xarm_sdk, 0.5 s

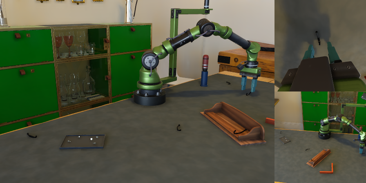R 312 456 40, 0 -1 -100, 100 -3 0, 44. Camera 920 -933 443, -71 65 -29, 68 74 0
arm.set_servo_cartesian([312.0, 455.7, 39.9, 179.9, 0.4, 88.5])
arm.set_gripper_position(400)

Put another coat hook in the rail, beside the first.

arm.set_servo_cartesian([310.0, 457.6, 32.4, 180.2, 0.1, 89.2])
